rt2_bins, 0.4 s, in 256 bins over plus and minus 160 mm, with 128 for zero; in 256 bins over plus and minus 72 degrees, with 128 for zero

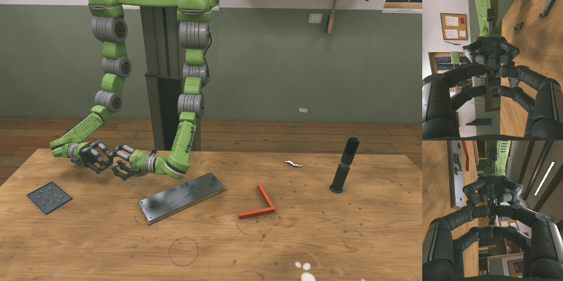R 523 -4 126, 20 98 10, 0 -10 100, 6, tips 18 -11 131, 18 10 131, -18 6 129, -18 -6 129. L 524 20 127, 0 -99 -13, 0 13 -99, 18, tips 18 17 131, 18 -17 131, -18 -17 131, -18 17 131. Base. Camera 1163 556 717, -81 -21 -55, -26 96 1

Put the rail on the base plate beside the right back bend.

0 128 128 128 128 128 128 255 128 128 128 128 128 128 128 128 128 128 128 128 128 117 128 133 127 126 224 128 127 128 128 129 128 128 129 128 128 127 128 128 128 128
